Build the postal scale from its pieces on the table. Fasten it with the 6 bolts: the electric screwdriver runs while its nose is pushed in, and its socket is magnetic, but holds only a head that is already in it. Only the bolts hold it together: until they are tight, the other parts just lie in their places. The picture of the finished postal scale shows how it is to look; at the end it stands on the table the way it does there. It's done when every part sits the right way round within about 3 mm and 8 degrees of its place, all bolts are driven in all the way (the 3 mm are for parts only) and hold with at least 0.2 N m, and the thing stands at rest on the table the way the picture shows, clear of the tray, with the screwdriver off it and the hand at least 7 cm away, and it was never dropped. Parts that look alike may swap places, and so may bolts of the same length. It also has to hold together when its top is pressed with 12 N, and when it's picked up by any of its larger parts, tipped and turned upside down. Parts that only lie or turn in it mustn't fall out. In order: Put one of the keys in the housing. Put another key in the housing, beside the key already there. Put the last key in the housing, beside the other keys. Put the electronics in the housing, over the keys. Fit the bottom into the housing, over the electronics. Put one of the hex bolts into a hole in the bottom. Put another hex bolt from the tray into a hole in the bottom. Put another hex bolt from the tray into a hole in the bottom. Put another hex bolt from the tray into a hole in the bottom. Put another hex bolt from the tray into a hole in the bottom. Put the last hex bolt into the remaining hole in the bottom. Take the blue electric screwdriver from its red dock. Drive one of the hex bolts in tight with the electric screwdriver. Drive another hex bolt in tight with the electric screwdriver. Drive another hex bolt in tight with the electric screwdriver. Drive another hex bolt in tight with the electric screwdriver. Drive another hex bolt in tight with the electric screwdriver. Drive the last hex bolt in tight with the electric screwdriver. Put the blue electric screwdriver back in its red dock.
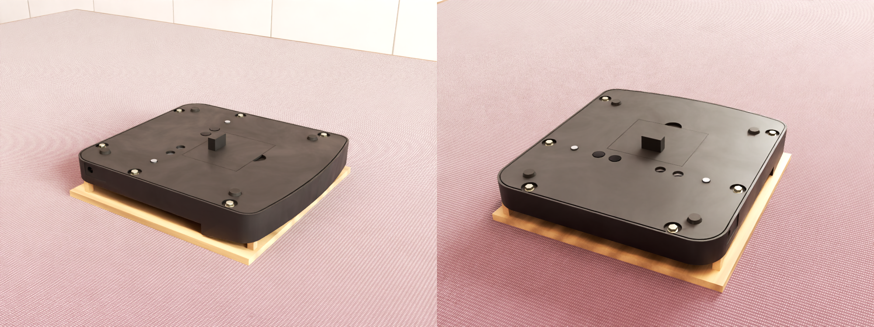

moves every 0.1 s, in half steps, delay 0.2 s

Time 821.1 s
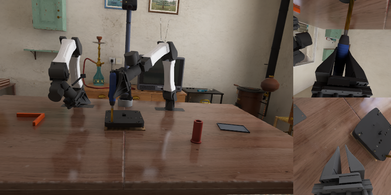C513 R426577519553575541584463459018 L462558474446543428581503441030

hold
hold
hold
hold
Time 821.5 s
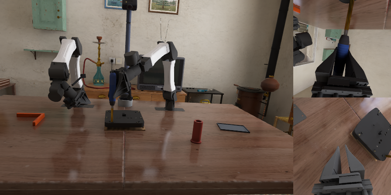C513 R426577519553575541584463459018 L462558474446543428581503441030

hold
hold
hold
L502510490499498497500
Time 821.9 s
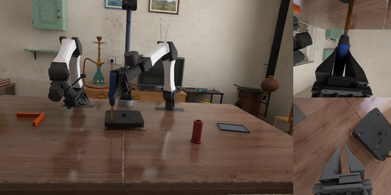C513 R426577519553575541584463459018 L462558474446543428581503441030

L496514498500514500500
L490520509502530501500
L487526520506544501500
L485526528509554500500
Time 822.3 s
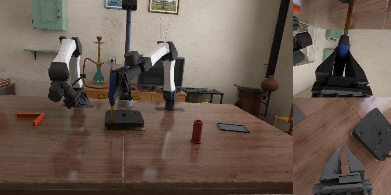C513 R426577519553575541584463459018 L462558474443543431578503437030

L484522532508564501500
L484518537508572501500
L487520538513580501500
L493522541515584500500
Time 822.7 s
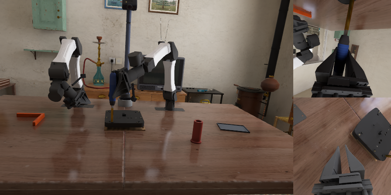C513 R426577519553575541584463459018 L462558475430543443564503423030

L499522541517584501500
L504522541517580501500
L507520538516572503500
L508516532514564502500
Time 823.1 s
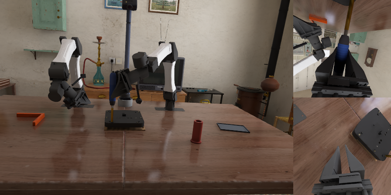C513 R426577519553575541584463459018 L461558476415543470535505406030

L508514526514554504500
L507510514510544502500
L501498487500528504500
L495486467491514505500
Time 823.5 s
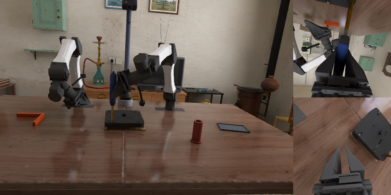C513 R426577519553575541584463459018 L461558476410543494510507401030

L493470466486498507500
L492458468480486506500
L494454464477470507500
L496452459475456507500
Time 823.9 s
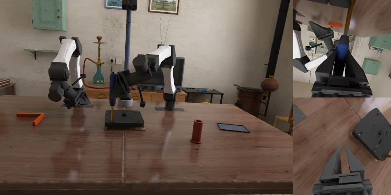C513 R426577519553575541584463459018 L461558475410543498506510401030

L503454453475442507500
L507454449476430505500
L513458451479420504500
L518462453481414505500
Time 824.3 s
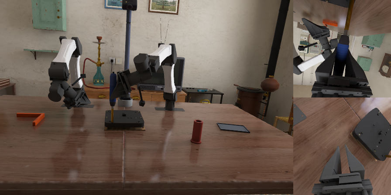C513 R426577519553575541584463459018 L461558475412543482524508403030

L522464460483412503500
L523466467485416504500
L523468473488422503500
L520470480488430503500
